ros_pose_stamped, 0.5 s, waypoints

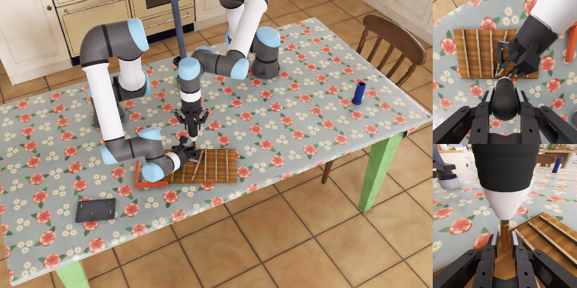R 462 -159 815, -48 77 -41, 85 53 0, 22. L 458 -152 952, 4 -2 -100, -42 -91 0, 35. Camera 1603 -565 2151, -62 28 -73, 42 91 -1
right_pose: {position: {x: 0.4621, y: -0.1586, z: 0.8155}, orientation: {x: -0.407, y: -0.734, z: -0.264, w: 0.475}}
right_gripper: {position: 0.0216}
left_pose: {position: {x: 0.4580, y: -0.1517, z: 0.9521}, orientation: {x: 0.977, y: -0.214, z: 0.022, w: 0.007}}
left_gripper: {position: 0.0354}

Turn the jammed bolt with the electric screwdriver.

right_pose: {position: {x: 0.4570, y: -0.1606, z: 0.8152}, orientation: {x: -0.604, y: -0.584, z: -0.395, w: 0.372}}
left_pose: {position: {x: 0.4579, y: -0.1519, z: 0.9520}, orientation: {x: 0.977, y: -0.214, z: 0.021, w: 0.006}}
left_gripper: {position: 0.0253}
